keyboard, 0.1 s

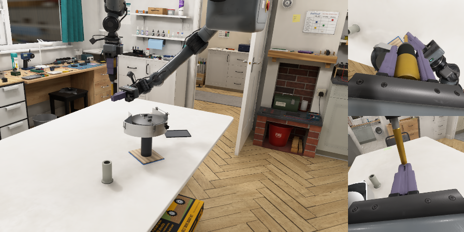R -269 393 1339, -63 12 -77, -78 0 63, 1. L -275 258 1331, 0 100 -1, 16 1 99, 36. Base. Camera 652, 2 33 94, 100 -6 0

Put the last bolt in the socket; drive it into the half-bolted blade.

R> x1 L> x9
